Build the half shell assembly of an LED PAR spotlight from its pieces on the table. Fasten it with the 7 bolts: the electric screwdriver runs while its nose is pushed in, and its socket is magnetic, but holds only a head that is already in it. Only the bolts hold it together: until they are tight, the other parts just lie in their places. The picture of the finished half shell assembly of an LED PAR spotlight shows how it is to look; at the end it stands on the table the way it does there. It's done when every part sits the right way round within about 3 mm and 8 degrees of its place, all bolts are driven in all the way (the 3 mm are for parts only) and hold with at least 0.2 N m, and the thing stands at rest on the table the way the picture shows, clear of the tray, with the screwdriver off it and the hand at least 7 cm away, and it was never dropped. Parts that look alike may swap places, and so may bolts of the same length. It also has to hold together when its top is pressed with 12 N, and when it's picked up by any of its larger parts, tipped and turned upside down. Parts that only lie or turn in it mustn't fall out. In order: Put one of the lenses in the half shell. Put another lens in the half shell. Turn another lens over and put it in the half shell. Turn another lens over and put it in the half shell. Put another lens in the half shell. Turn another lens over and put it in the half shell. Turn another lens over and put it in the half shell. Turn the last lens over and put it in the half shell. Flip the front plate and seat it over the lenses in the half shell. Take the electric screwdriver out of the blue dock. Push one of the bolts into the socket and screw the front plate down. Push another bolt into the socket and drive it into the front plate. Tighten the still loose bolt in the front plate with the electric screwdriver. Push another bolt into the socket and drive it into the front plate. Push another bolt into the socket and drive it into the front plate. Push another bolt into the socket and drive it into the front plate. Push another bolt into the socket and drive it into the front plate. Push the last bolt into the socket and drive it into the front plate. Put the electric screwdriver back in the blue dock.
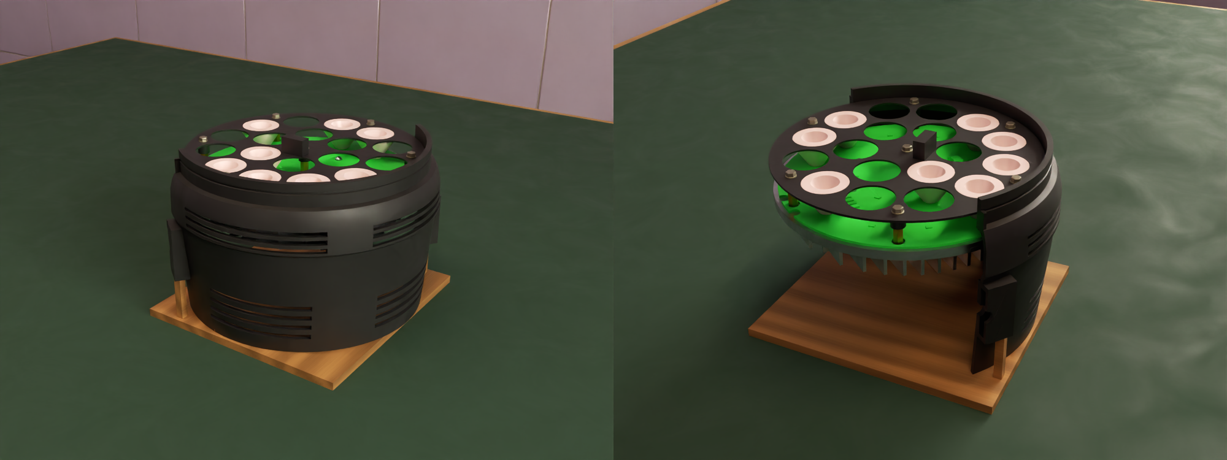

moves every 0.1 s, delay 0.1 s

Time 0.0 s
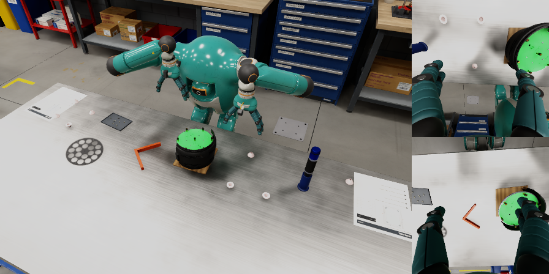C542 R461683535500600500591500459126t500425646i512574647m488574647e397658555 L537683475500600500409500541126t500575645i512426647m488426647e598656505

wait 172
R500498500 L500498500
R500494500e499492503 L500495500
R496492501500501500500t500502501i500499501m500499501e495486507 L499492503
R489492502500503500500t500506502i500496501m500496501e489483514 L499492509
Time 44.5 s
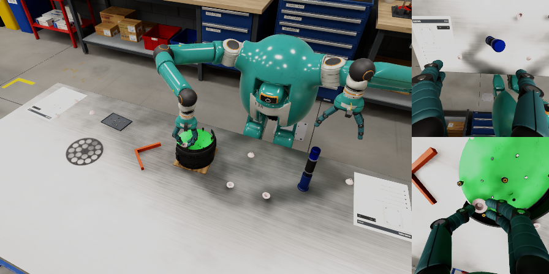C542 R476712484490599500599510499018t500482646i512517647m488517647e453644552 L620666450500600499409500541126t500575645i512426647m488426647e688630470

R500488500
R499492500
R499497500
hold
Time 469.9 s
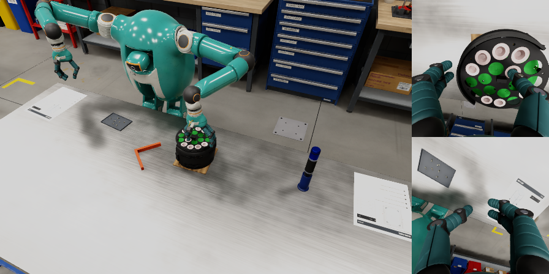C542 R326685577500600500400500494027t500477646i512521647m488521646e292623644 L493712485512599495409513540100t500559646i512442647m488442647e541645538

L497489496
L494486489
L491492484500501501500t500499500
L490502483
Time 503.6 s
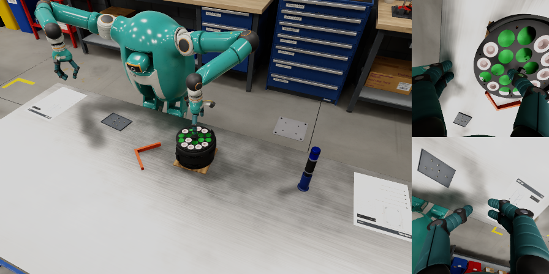C542 R326685577500600500400500493027t500477646i512521647m488521646e292624644 L490709512502599512484512402100t500559646i512442647m488442647e545627548

hold
hold
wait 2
L500501500
hold
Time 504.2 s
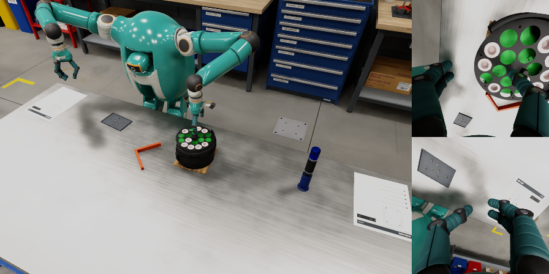C542 R326685577500600500400500494027t500477646i512521647m488521646e292624644 L490710512502599512484513402100t500559646i512442647m488442647e545628547

hold
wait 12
L500502500
L500504500
L500505499
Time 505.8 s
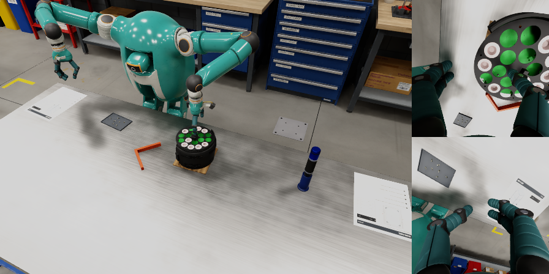C542 R326685577500600500400500494027t500477646i512521647m488521646e292624644 L490710512502599512484513402100t500559646i512442647m488442647e546628547

L500504499
hold
hold
hold
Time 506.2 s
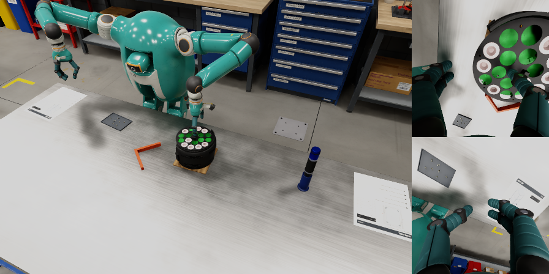C542 R326685577500600500400500494027t500477646i512521647m488521646e292624644 L490712512502599512484512402100t500559646i512442647m488442647e546630547

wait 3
L501502501
hold
hold
L501503501
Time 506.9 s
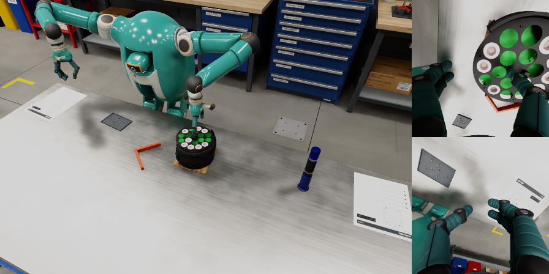C542 R326685577500600500400500494027t500477646i512521647m488521646e292624644 L490712512502599512484512402100t500559646i512442647m488442647e546629547

Lt500499500
hold
hold
L502503501
hold
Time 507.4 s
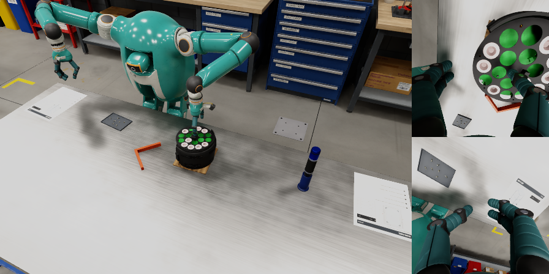C542 R326685577500600500400500494027t500477646i512521647m488521646e292624644 L490712512502599511484511402100t500559645i512442647m488442647e546629547

hold
hold
L501503500
L499503500
hold
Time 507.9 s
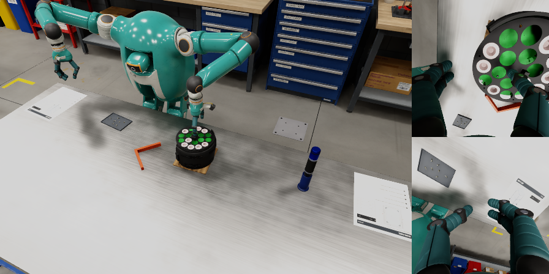C542 R326685577500600500400500493027t500477646i512521647m488521646e292624644 L490712512502599511484511402099t500559645i512442647m488442647e546630547

L501503500
L503503501
L503503501
hold
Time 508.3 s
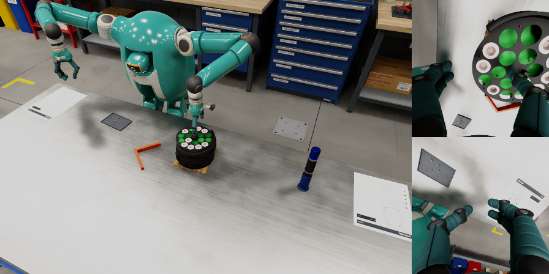C542 R326685577500600500400500494027t500477646i512521647m488521646e292624644 L490712512502599511483511402099t500559645i512442647m488442647e546629547

hold
L501503500t500500501
hold
hold
Lt500501500
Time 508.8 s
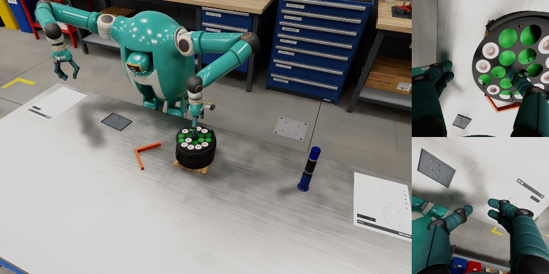C542 R326685578500600500400500494027t500477646i512521647m488521646e292624644 L490712512502599511483511402099t500558646i512442647m488442647e546629547

hold
hold
Lt500502500e502508499
hold
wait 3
